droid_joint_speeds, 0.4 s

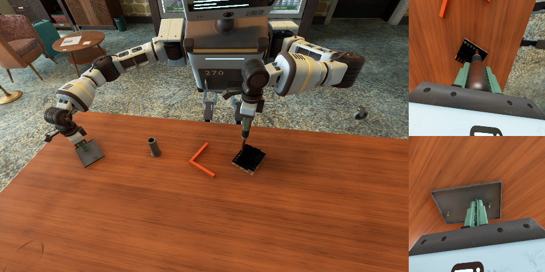R joints 99 71 -75 59 -93 81 25, 495 -651 21, 0 0 -100, -61 -79 0, 3. L joints 130 30 -86 107 -80 95 -25, 466 97 197, 0 -1 -100, -97 23 0, 34. Torso joints 352. Base. Camera 997 17 717, -66 -11 -74, -10 99 -5

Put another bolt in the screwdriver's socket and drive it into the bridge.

[0.20, 0.09, 0.10, 0.39, -0.01, 0.35, 0.11, 1.00, -0.04, 0.01, -0.02, 0.02, -0.04, -0.03, 0.00, 1.00, 0.000, 0.000, 0.000, 0.000]
